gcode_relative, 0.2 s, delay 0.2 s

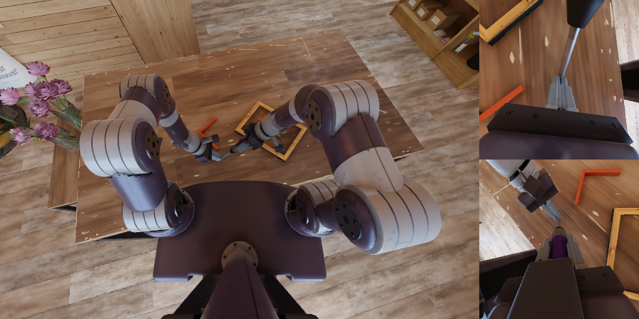R 334 -8 210, 0 56 -83, 92 -33 -22, 31. L 333 99 78, 0 -51 -86, -100 -1 0, 2. Base. Head 0 68. Camera 0 0 882, 37 0 -93, 0 -100 0

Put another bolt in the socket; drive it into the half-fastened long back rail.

T1 G91 G1 X0.0 Y0.0 Z0.0 A0.0 B0.0 C0.0 S0.3
T2 G91 G1 X-0.1 Y-0.6 Z-0.4 A0.1 B0.1 C0.0 S15.5
